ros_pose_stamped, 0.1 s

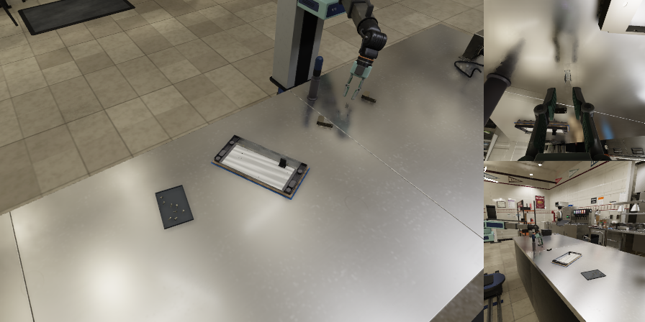R 682 -465 816, 13 -42 -90, 90 43 -7, 27. Base. Camera 1377 -1460 1647, -56 36 -74, 54 84 -1
pose: {position: {x: 0.6818, y: -0.4650, z: 0.8158}, orientation: {x: 0.511, y: 0.829, z: -0.150, w: 0.170}}
gripper: {position: 0.0271}
base: {forward: 0.0000, left: 0.0000, turn_left: 0.000}

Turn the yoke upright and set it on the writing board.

pose: {position: {x: 0.6824, y: -0.4642, z: 0.8148}, orientation: {x: 0.497, y: 0.861, z: -0.065, w: 0.091}}
